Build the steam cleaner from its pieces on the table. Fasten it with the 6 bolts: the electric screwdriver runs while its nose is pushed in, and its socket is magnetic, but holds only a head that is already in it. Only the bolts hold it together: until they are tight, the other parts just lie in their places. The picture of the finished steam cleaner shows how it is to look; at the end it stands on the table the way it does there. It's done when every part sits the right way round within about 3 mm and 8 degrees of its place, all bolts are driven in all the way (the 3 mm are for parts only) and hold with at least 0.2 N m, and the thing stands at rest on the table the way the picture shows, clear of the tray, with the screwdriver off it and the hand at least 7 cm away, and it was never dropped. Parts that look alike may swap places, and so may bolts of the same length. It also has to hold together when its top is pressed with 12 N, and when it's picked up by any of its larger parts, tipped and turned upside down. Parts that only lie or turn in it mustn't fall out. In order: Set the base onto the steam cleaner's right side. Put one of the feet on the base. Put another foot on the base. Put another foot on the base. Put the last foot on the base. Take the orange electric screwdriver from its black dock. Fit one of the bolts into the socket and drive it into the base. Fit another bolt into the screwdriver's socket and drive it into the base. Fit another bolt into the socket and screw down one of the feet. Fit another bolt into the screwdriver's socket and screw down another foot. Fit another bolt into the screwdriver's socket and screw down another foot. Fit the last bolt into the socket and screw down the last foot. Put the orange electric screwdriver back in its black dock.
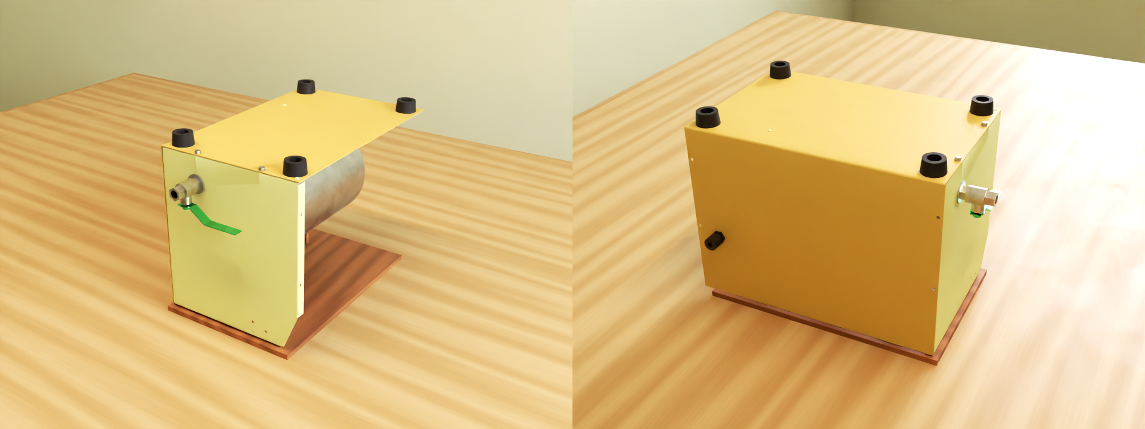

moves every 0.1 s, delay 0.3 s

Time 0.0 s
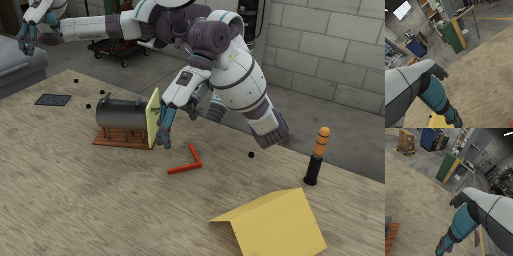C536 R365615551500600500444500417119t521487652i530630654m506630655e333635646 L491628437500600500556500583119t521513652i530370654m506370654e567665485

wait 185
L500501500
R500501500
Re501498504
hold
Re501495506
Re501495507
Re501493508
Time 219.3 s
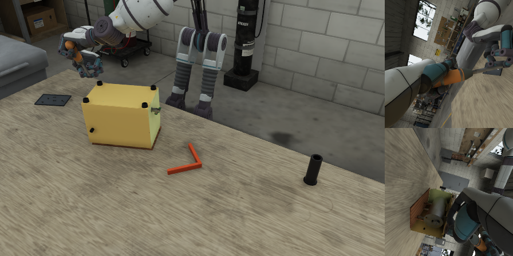C536 R388665586508528404599489505000t524550633i528565635m509556578e390667739 L375636556440576474571535439000t583381598i531459593m508459579e520544560

R500498499510501499500
R500497499515501498500 Li501499491
R500496500517500497500 Lm500495492
R500497500517500497500
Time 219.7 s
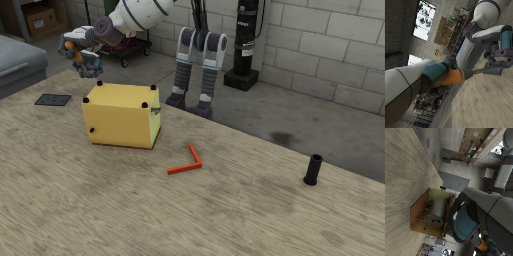C536 R389666585508530405599488505000t524550633i528565635m509556578e389666738 L375636556440576474571535439000t583381598i530459593m508459578e520544560

R499497500517501497500
R500498500513501498500 Li500499491m499495492
R500498500507500499500
hold
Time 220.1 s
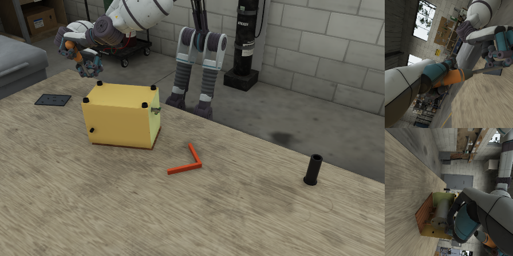C536 R389665585509551414599484501000t525550633i528565635m509556578e379659736 L375636556440576474571535439000t583381598i531460592m508459577e520543560

hold
hold
hold
hold
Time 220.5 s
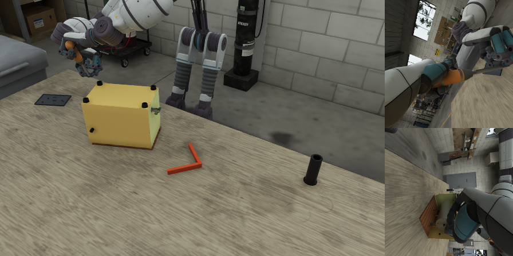C536 R389666586510561422598482498000t525550633i528565635m509556578e375656733 L375636556440576474571535439000t583381598i531460592m507460577e520544560

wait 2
R500500501500503501500
R501500501500506503500
R502499501501508505500
R502499500501510507500
R502500500500512508500
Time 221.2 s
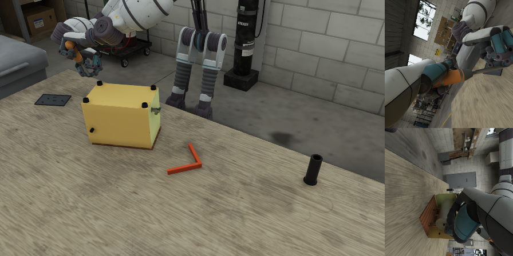C536 R388666586508561421598482496000t525550633i528565635m509556578e375656734 L375636556440576474571535439000t583381598i531460592m507460577e520544560

R503501500500512507500
R502500500501512507500
R502499501501511506500
R501500501500507504500
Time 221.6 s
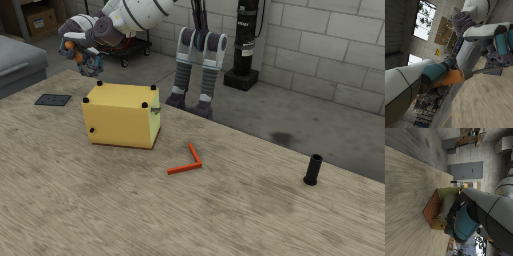C536 R388666586491562422598492482000t524550633i528565635m509556578e375656738 L375636556440576474571535439000t583381598i531460592m507460577e521544560

hold
hold
Ri501494497
hold
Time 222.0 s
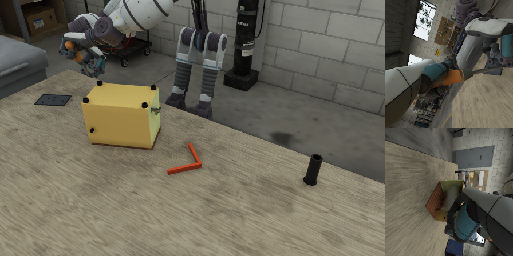C536 R388666586474561425595500467000t524550633i528564634m509556578e376657740 L375636556440576474571535439000t583381598i531460592m507460577e521544560

hold
R501499500500501501500
R501499499500504503500
R502499499500507505500
R502500499501510506500
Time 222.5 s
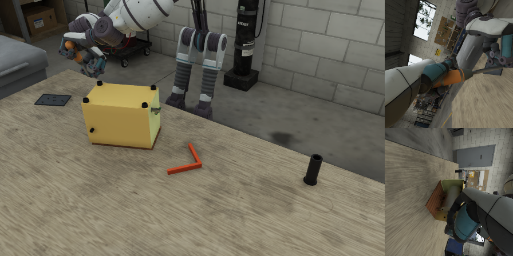C536 R388665586473561426594501467000t524550633i528564634m509556578e377657740 L375636556440576474571535439000t583381598i531460592m507460577e521544560

R502500500501512507500
R502500500501512507500i501495497 Li501499491
R502500500501512507500t501508496i501494497
R501499499500512508500
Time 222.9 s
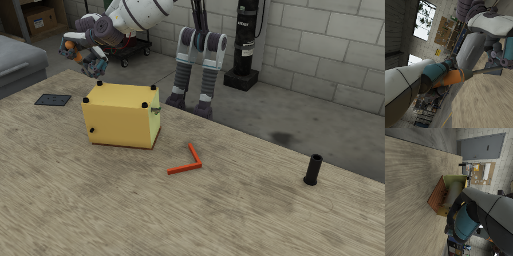C536 R388665585461560430590508456000t524550633i528563634m509556578e379659739 L375636556440576474571535439000t583381598i530460592m507460577e521544560

R501499499500509506500
hold
Li500498491
hold
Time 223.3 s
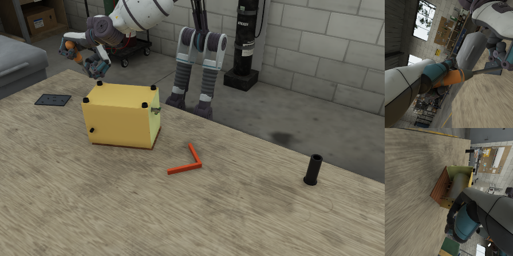C536 R388665585444555438580517442000t524550633i528564634m509556578e387665737 L374636556440575474571535439000t583381598i531461591m507460576e521544560

hold
hold
Rt501507497i501495498
Rt501506497i501496498
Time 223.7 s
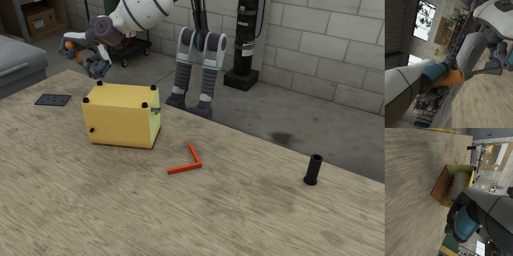C536 R388665585442555440579518441000t524550633i528564634m509556578e389667736 L374636556440576474571535439000t583381598i530461591m507460576e521544560

Rt501505497
Rt500504498 Lm500494493
Ri500497499
R501501501m500500501
R501503503m500499502
R501506504
R501507504t500502499i500501500m500499503
R501507504t501504498i501498499m500500504
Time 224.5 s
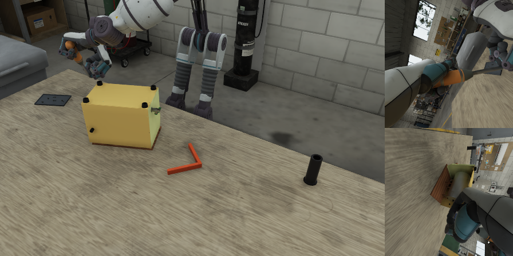C536 R388665586442555440579518441000t524550634i528563635m509556579e390667736 L375636556440575474571535439000t583381598i530461591m508460576e521544560

R500506504m500500503
R500506504t501502499i500499500m500500502
R500505503t500502499m500500502
Rm500500503
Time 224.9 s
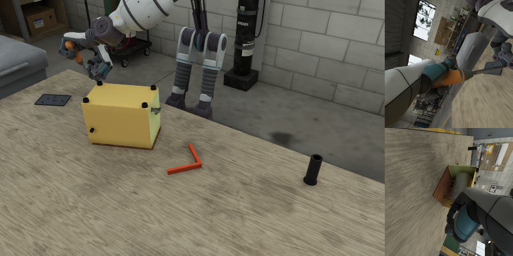C536 R388668587442555440578518441000t524551634i528564635m509555583e390667738 L375636556440576474571535439000t583381598i530461591m508460576e521544560

Rm500500503
Rm500500503
hold
hold
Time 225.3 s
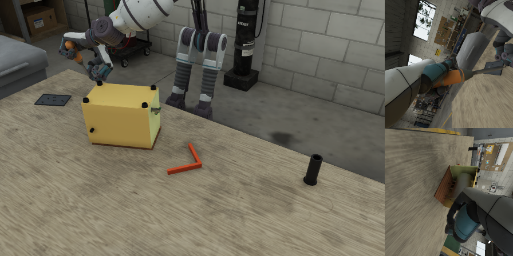C536 R388670588442555440578518441000t524551634i528564635m509555586e391667740 L375636556440576474571535439000t583381598i530461591m508460576e521544560

hold
Rm500500501
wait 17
R503500503 L501496500
R508502511t500498499i499503500m500500501 L501486499
R508505518501502498500t500493500i498509500m500500502e511504515 L506476498500500499500
R494508519504508492500t500490500i498511500m500500503 L518469495497499498500
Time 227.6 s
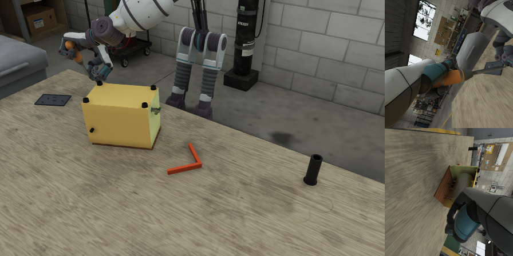C536 R389670589442555440579518441000t524551634i528564635m509555589e391667741 L375635556440576474571535439000t583381598i530461591m508460576e521544560

R476511515506514485500t500493500i499508500 L529468492494498496500
R463515509508518481500m500500502 L535470488493497495500
R455517506509521479500e506506485 L537473488493497495500
R450518506508523479500 L539478486493497495500
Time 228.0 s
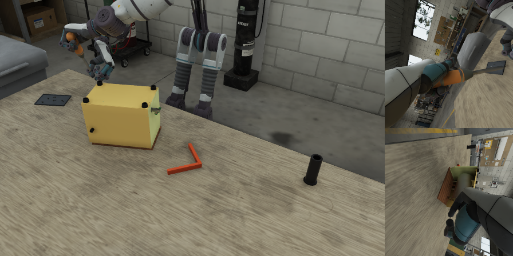C536 R387673596442562446575514435001t524543633i527574635m509555592e394669745 L379625554441575470572532438000t583381598i530461591m508460576e524536561

R449519507507524479500 L540481486493498496500
R449518507506525479500 L542487486492498495500
R450517507506526479500e504504478 L543493486492497495500
R449517508505526480500 L545499484493497495500
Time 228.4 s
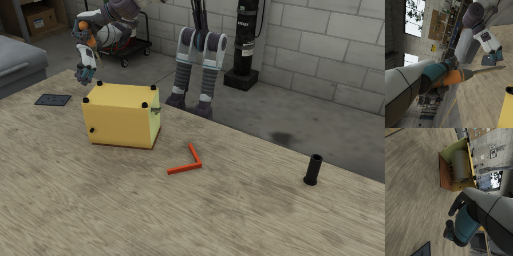C536 R368682600453583471554501416004t524541633i526576635m509555593e396670741 L396615547447574459576521438000t583381598i530461591m508460576e539522564

R449517508504527481500 L546502483493497495500
R449518507503527481500e501501475 L545502484493497495500
R453517506503526482500 L544501485493497495500
R464513505502520487500 L544499486493497495500
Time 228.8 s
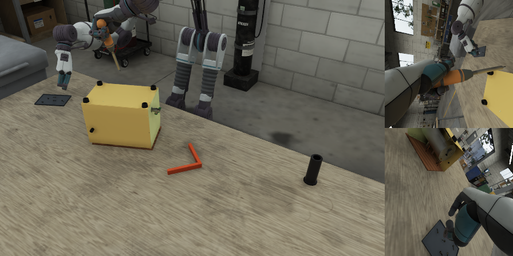C536 R347690605476597492518496402004t524541633i526576635m509555593e397671732 L415612540452571448579509439000t583381598i530461591m508460576e554516566

R476509503501513493500 L545499485492497495500
R489505502501507497500 L543501487493497495500
L536505489494497496500
L523511492496498497500
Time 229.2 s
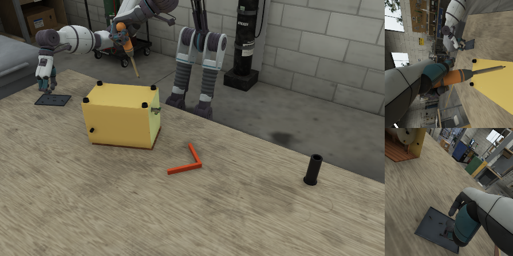C536 R330697607499600500484500401004t524541633i526576635m509555593e396671722 L434612533458567438582498442000t583381598i530461591m508460576e570514569

L512517496
L504515498
L500509500
L500503501
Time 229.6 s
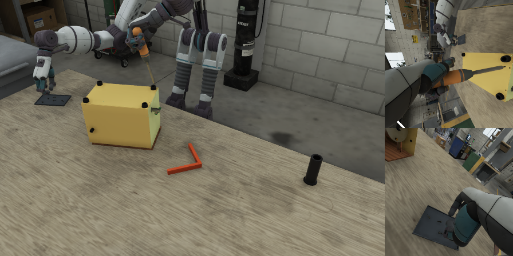C536 R329697608501600500480500402004t524541633i526576635m509555593e396671721 L448616528463562431583489445000t583381598i530461591m508460576e582516572

hold
hold
hold
hold
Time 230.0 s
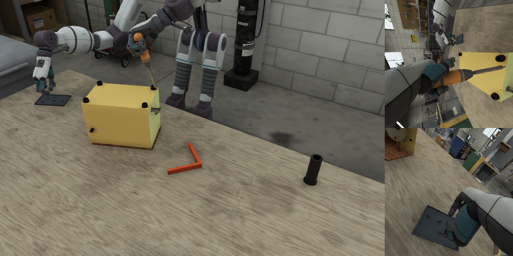C536 R329698608501600500480500402004t524541633i526576635m509555593e396671721 L448619528463563431583489445000t583381598i530461591m508460576e583520570

hold
hold
hold
hold
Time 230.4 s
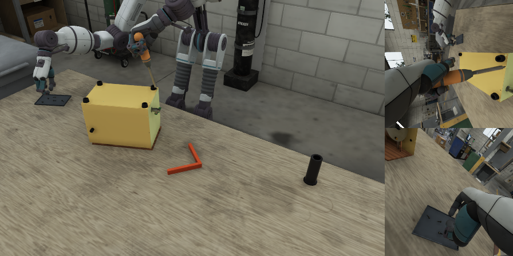C536 R329698608500600500480500402004t524541633i526576635m509555593e396671721 L448619528463563431583489445000t583381598i530461591m508460576e583520570

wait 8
L500501500
L498502499
L497504498
L497505498
L498505499
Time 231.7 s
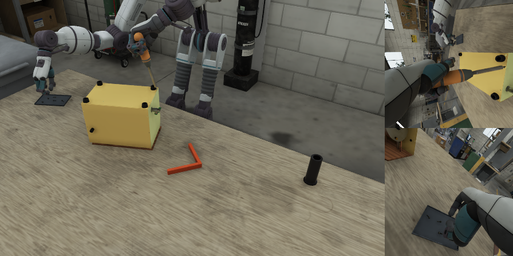C536 R329697608500600500480500402004t524541633i526576635m509555593e396671721 L448619528463563431583489445000t583381598i530461591m508460576e583520570

L499504500
L499503500
L500503500
R500500500 L500502500
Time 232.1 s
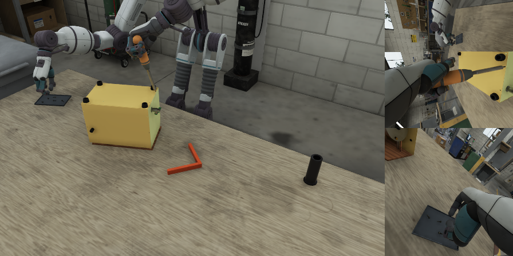C536 R329698608501600500480500402004t524541633i526576635m509555593e396671721 L447622527463563431583489445000t583381598i530461591m508460576e582522569

L500500500
hold
hold
hold
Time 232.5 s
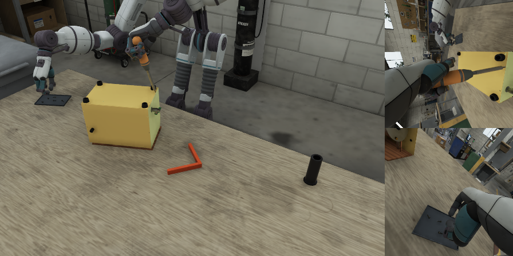C536 R329698608500600500480500402004t524541633i526576635m509555593e396671721 L447622527464563432583489445000t583381598i530461591m508460576e581522569

L499500500
hold
L499499500
L499499500
hold
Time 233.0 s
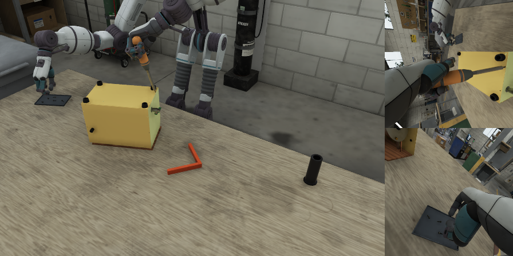C536 R329697608500600500480500402004t524541633i526576635m509555593e396671721 L447622527464563432583489445000t583381598i530461591m508460576e580522569

L499499499
hold
L500499500500500501500i501499491
L505497503499500504500
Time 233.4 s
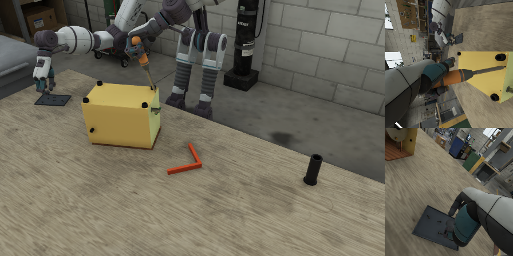C536 R329697608500600500480500402004t524541633i526576635m509555593e396671721 L446622526464563432583489445000t583381598i530461591m508460576e580522569

L510496504499500506500
L514497504498500507500
L513498504498501508500
L512499503498500508500
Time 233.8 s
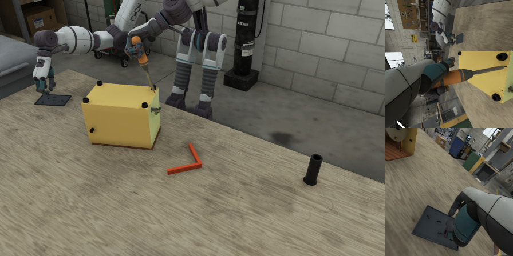C536 R329697608501600500480500402004t524541633i526576635m509555593e396671721 L446622527462562431583491446000t583381598i531461590m508460576e584526568

L512500504497500508500
L512500504497500507500i501498491
L511500503498501507500
L507501502
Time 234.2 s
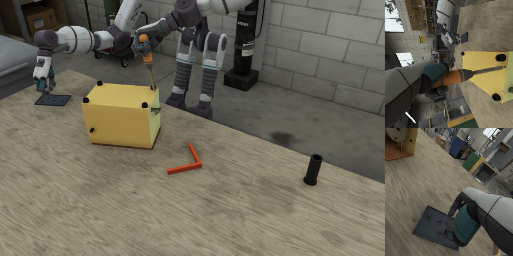C536 R329697608500600500480500402004t524541633i526576635m509555593e396671721 L452620528456556430584498446000t583381598i531461590m508460576e598541570

L503502501499500502500
L499500500
hold
hold
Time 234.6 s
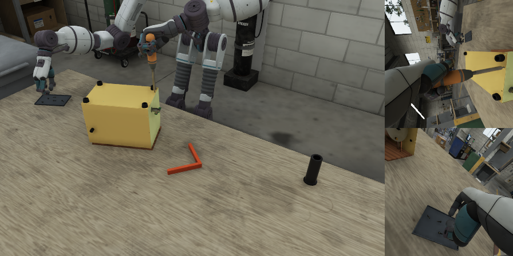C536 R329697608501600500480500402004t524541633i526576635m509555593e396671721 L456619529451550428584504446000t583381598i531461590m508460575e608552573

L500501500
hold
hold
hold
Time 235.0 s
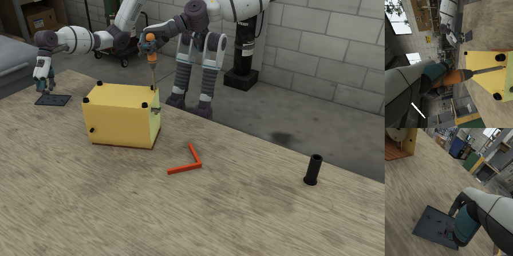C536 R329697608501600500480500402004t524541633i526576635m509555593e396671721 L456618529451549428584504446000t583381598i531461590m508460575e609553573

hold
Le503510501
L500501501
L501500500
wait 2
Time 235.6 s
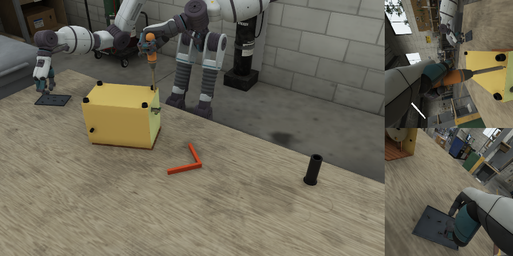C536 R329697608500600500480500402004t524541633i526576635m509555593e396671721 L455618529451549428584504446000t583381598i531461590m508460575e609554573

hold
hold
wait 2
L499499500
L499497500
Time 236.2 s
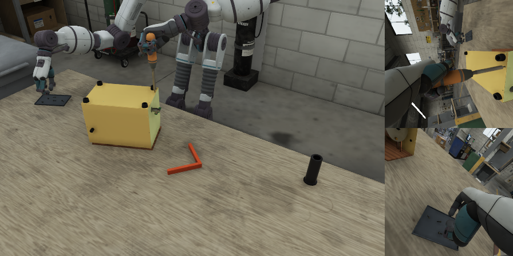C536 R329697608500600500480500402004t524541633i526576635m509555593e396670721 L456618529451549428584504446000t583381598i531461590m508460575e609555573

L500493499
L500488499
L498488500500500499500
L496493501501500496500
L493499500503500494500
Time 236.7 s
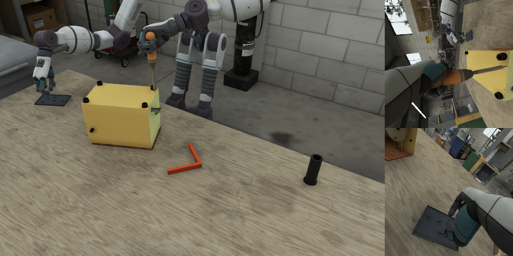C536 R329697608500600500480500402004t524541633i526576635m509555593e396670721 L456617529451549428584504446000t583382598i531461590m508460575e609555573

L490503498503500492500
L489506497503500490500
L489507498504500489500
L490505499504500490500
